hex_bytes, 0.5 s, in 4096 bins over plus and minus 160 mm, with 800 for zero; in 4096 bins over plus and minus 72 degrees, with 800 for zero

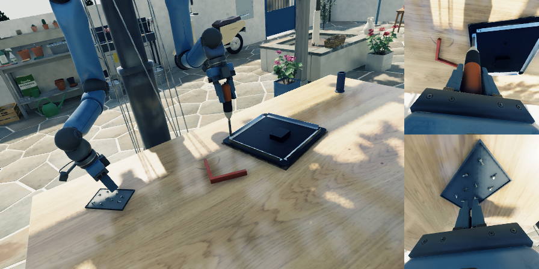R -406 535 675, 26 96 7, -62 11 78, 9. L 39 366 908, 13 95 -27, 90 0 43, 39. Base. Camera 1342, -8 49 87, 99 16 0

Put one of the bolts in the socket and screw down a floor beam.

AB399376A717942620E62800800800800800800AFD800800800
